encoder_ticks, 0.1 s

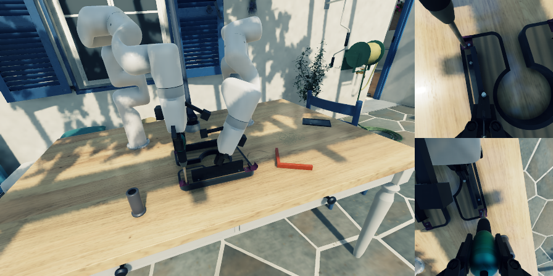R joints 2 9 21 110 -3 62 -48, 530 -138 210, -1 0 -100, 95 -30 -1, 36. L joints 44 25 -17 110 43 47 -106, 515 0 92, -10 -39 -91, -97 26 0, 2. Camera 1072 -184 487, -86 22 -46, 29 95 -8
2070,2149,2291,3298,2010,2756,1501,36,2549,2338,1859,3303,2539,2587,840,2

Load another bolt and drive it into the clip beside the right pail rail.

2070,2149,2291,3296,2011,2758,1501,0,2548,2341,1860,3305,2542,2585,839,0
